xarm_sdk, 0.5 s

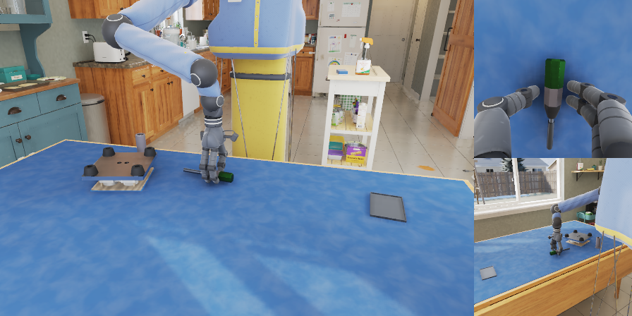R 693 47 23, 0 3 -100, 100 -7 0, 50, tips 0 -37 176, 15 35 178, -15 37 178. Base. Camera 1701 439 522, -88 -28 -38, -30 95 0
arm.set_servo_cartesian([692.7, 46.5, 23.1, -180.0, -1.7, 86.0])
arm.set_gripper_position(280)
arm.move_thumb(0.0, -36.6, 176.3)
arm.move_index(15.2, 35.4, 178.0)
arm.move_middle(-15.2, 36.8, 178.2)
base.move(0.0, 0.0, 0.0)

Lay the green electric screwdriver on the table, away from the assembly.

arm.set_servo_cartesian([693.6, 46.8, 50.5, -179.9, -1.7, 86.0])
arm.set_gripper_position(318)
arm.move_thumb(0.0, -40.8, 176.2)
arm.move_index(15.2, 39.8, 178.0)
arm.move_middle(-15.2, 39.6, 177.9)
